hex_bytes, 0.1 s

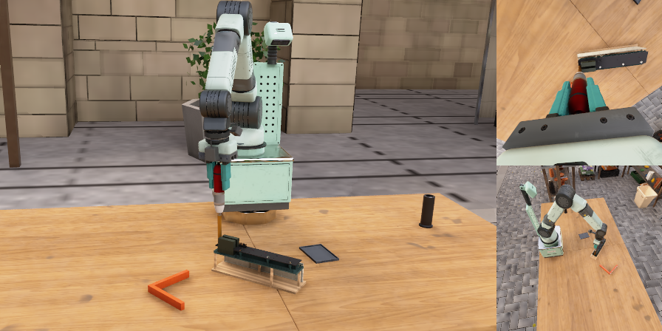R -66 444 1433, 6 100 4, 91 -4 -42, 30. Camera 693, 1 26 97, 100 -3 0

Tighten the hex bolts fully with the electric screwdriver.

800800800800800800FFF
